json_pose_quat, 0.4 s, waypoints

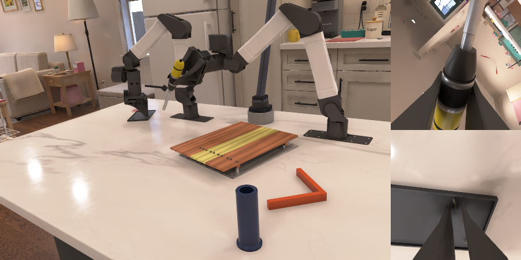R 133 -498 19, 7 -4 -100, 63 78 1, 14. L 319 -141 224, 97 -23 3, 21 78 -59, 31. Camera 1110 585 411, -73 -60 -32, -61 79 -10
{"right": {"position": [0.133, -0.498, 0.019], "rotation": [0.038, 0.332, 0.942, -0.010], "gripper": 0.014}, "left": {"position": [0.319, -0.141, 0.224], "rotation": [0.653, -0.137, 0.681, -0.302], "gripper": 0.031}}

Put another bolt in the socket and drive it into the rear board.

{"right": {"position": [0.134, -0.498, 0.016], "rotation": [0.045, 0.332, 0.942, -0.013]}, "left": {"gripper": 0.026}}
